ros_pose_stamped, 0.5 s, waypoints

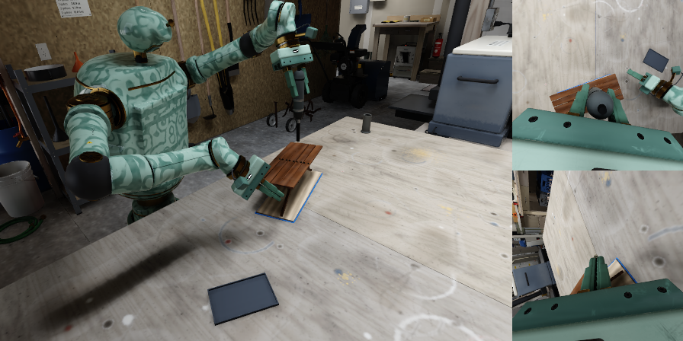R 594 -175 133, 71 24 -66, -47 -54 -70, 2. L 617 11 373, 31 -26 -91, -64 -77 0, 31. Base. Camera 782 -847 601, -30 82 -48, 95 31 -6
right_pose: {position: {x: 0.5941, y: -0.1745, z: 0.1330}, orientation: {x: -0.826, y: 0.387, z: -0.295, w: 0.286}}
right_gripper: {position: 0.0017}
left_pose: {position: {x: 0.6174, y: 0.0112, z: 0.3733}, orientation: {x: 0.921, y: -0.332, z: 0.193, w: 0.072}}
left_gripper: {position: 0.0311}
base: {forward: 0.0000, left: 0.0000, turn_left: 0.000}

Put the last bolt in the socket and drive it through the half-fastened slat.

right_pose: {position: {x: 0.5876, y: -0.1157, z: 0.1554}, orientation: {x: -0.850, y: 0.079, z: -0.417, w: 0.312}}
right_gripper: {position: 0.0001}
left_pose: {position: {x: 0.6169, y: 0.0114, z: 0.3744}, orientation: {x: 0.920, y: -0.332, z: 0.194, w: 0.072}}
left_gripper: {position: 0.0000}
